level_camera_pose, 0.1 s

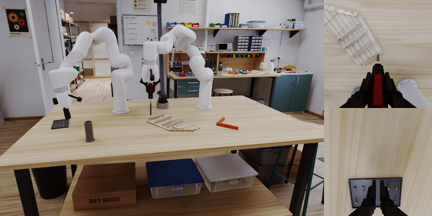R -596 425 1226, 12 99 1, 35 -3 -94, 8. L -72 266 1271, 0 100 0, -98 0 -17, 28. Camera 1245, 0 30 96, 100 0 0
R351606557512599501535497406008 L482566568500600500402500483028

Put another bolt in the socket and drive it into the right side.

R342607556500600500537500407009 L482566568501600500402501483000
